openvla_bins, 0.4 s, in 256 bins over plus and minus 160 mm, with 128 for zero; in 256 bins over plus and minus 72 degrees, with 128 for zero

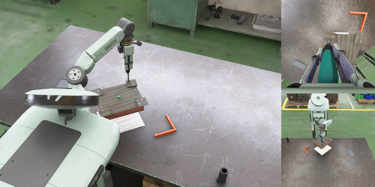R -73 -160 1794, 0 73 68, 38 63 -68, 27. Base. Camera 1448, -1 -73 -69

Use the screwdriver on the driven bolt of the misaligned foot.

128 128 128 128 124 125 1 128 128 128
